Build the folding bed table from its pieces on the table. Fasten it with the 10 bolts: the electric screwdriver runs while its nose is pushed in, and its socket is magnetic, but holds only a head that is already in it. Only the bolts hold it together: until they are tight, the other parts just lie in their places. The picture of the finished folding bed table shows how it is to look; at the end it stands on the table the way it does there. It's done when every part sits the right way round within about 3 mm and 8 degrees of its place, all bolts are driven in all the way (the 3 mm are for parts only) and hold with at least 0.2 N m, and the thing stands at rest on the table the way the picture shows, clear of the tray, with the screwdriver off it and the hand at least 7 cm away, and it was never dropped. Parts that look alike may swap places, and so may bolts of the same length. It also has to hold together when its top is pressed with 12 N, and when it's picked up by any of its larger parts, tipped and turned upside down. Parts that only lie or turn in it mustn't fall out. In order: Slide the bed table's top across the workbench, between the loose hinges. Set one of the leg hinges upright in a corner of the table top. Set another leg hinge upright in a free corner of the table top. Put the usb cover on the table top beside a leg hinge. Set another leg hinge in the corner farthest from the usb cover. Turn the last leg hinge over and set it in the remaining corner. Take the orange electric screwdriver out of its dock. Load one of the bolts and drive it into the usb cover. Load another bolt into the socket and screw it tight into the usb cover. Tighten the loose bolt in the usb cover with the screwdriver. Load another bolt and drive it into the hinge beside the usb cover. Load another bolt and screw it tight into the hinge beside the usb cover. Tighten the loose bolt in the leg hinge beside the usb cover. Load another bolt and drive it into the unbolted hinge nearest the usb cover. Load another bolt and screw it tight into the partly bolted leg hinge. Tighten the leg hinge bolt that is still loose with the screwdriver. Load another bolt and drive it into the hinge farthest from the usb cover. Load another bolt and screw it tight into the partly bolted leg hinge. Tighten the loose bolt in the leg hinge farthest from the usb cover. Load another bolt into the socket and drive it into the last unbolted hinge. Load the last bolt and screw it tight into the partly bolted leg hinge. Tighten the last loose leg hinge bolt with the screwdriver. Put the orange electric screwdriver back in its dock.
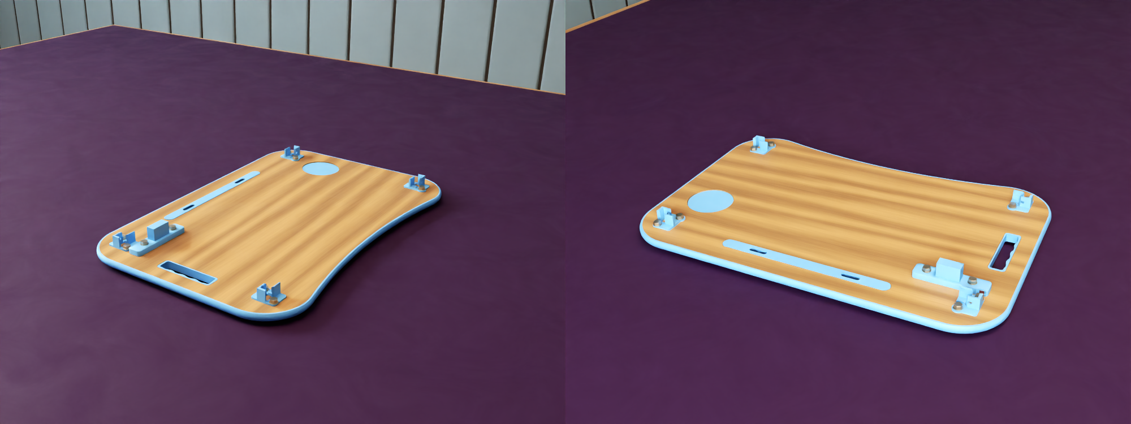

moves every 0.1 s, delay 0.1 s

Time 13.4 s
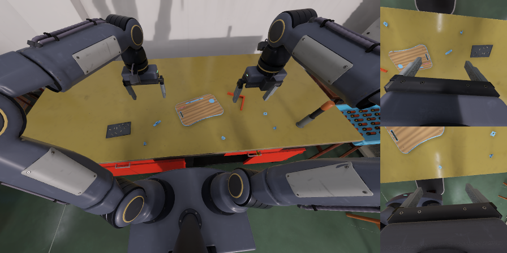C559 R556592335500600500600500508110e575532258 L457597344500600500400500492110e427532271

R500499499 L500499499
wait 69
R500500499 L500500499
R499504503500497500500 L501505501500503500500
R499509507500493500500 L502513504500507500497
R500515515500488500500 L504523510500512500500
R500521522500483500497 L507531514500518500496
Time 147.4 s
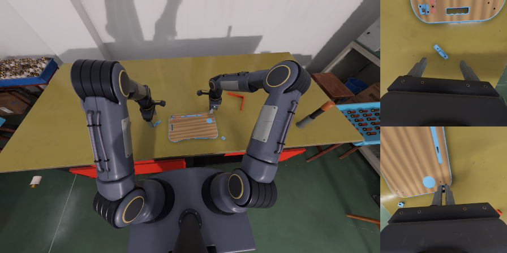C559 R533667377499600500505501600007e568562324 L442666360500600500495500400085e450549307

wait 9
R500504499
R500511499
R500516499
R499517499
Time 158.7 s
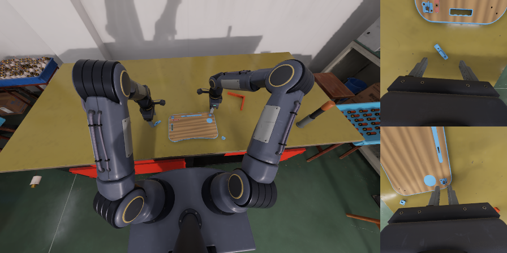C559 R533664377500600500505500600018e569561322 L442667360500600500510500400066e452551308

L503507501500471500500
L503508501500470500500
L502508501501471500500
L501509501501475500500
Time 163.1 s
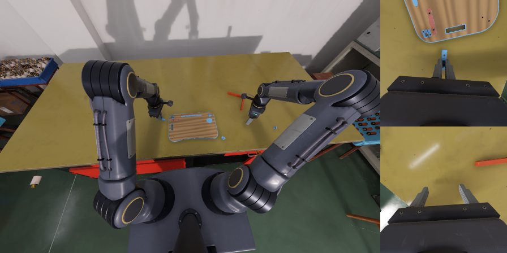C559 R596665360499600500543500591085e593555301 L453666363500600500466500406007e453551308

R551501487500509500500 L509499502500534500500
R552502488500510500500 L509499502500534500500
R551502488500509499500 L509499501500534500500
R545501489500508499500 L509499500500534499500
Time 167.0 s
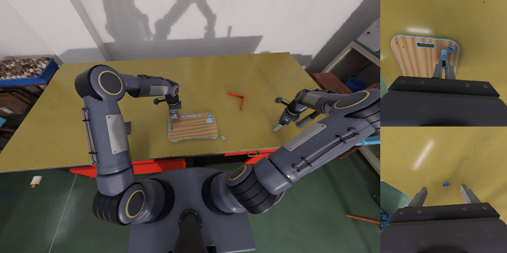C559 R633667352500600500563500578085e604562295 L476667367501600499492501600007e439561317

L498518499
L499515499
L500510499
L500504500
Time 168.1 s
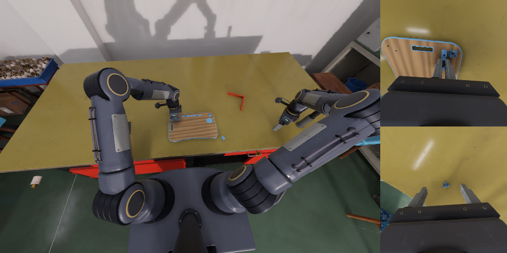C559 R633667352500600500563500578085e604562295 L475674367500600499492501600007e440564320

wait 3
L499501499500500500500
hold
hold
L499501500
hold
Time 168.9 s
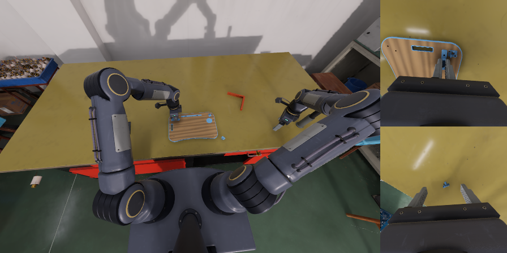C559 R633667352500600500563500578085e604562295 L475674367500600499492501600007e440564320

hold
L500501499
L500502498
hold
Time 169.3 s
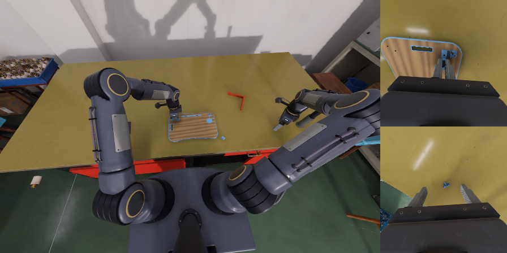C559 R633667352500600500563500578085e604562295 L476674368500600499492501600007e440564320

hold
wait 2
L499501498500500500512
hold
L499500498
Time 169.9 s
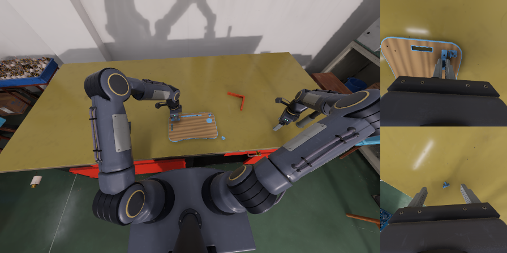C559 R633667352500600500563500578085e604562295 L475674367500600500492500600007e440564320

hold
hold
hold
hold
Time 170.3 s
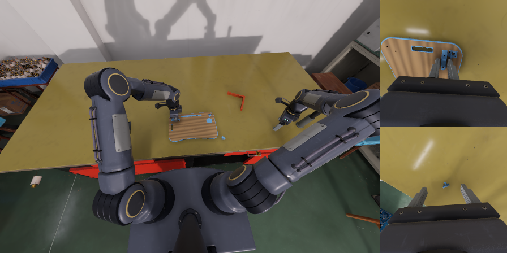C559 R633667352500600500563500578085e604562295 L475674367500600499492501600019e440564320

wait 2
L499498500
L499495500
L499490499
L499485499
L499481499
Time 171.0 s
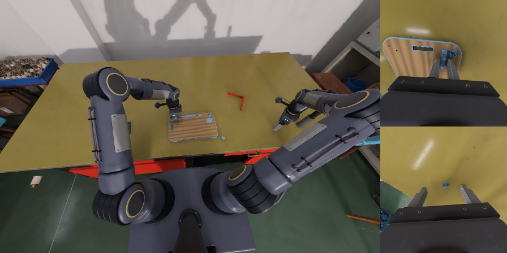C559 R633667352500600500563500578085e604562295 L475671367500600499492501600019e439562318

L499480499
L499483499
L500487499
L500492500
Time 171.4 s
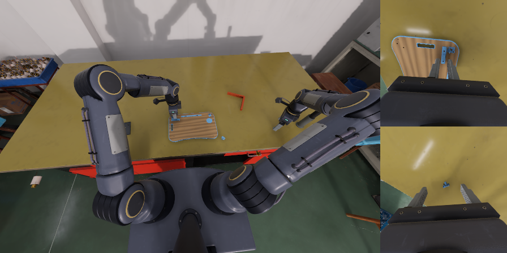C559 R633667352500600500563500578085e605562295 L475664367500600499492501600019e438559316

hold
L499499499
hold
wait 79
R499499499499499499460
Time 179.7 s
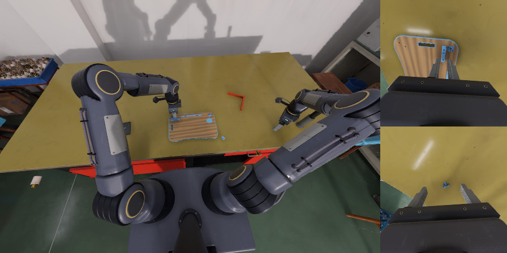C559 R633667352500600500563500578085e604562295 L475663367500600499492501600019e438558315

R498500499497497495460
R497501498493494490460
R495501498489490484500
R495502499486487478460
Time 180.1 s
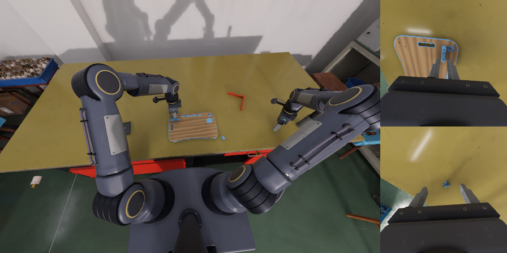C559 R632668351514599490555500583068e600561300 L475663367500600499492501600019e438558316

R494502500486486475460
R495502500488487475461
R498506500490488477500
R500510500492490481500
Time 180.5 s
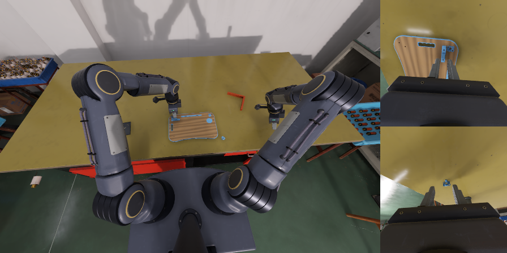C559 R631670352551584480538500593029e587562313 L475663367500600499492501600019e438558315

R504514498496494489500
R506515497499498495500
R506511496
R503505498500500500485
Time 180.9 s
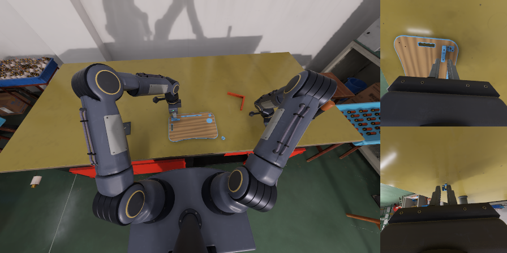C559 R633676351561577479533500594014e585567319 L475663367500600499492501600019e438558315

hold
R499500499
hold
hold
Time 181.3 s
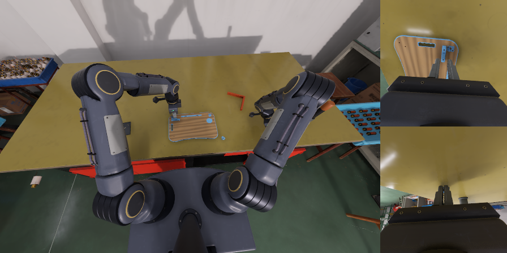C559 R633677351560577479533500595000e585567320 L475663367500600499492501600019e438558315

hold
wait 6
R500497499
R500494499
R499490498
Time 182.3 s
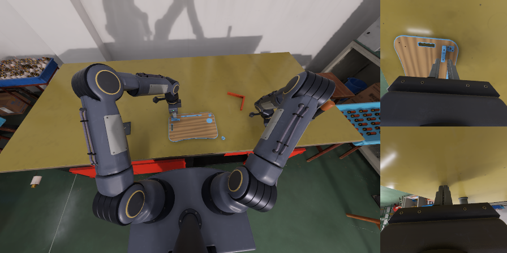C559 R634676351560577479533500595000e585566319 L475663367500600499492501600019e438558315

R499486498501501503500
R500487498504502509500
R501493497507504519500
R500499497510506526500
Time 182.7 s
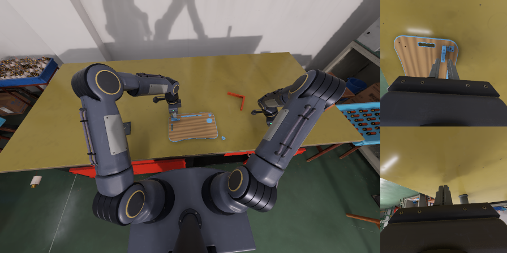C559 R634672350552583481535500594000e590562311 L475663367500600499492501600019e438558315

R500501498512507529500
R500501499514507531500
R500500500515508531500
R499499500516508530500
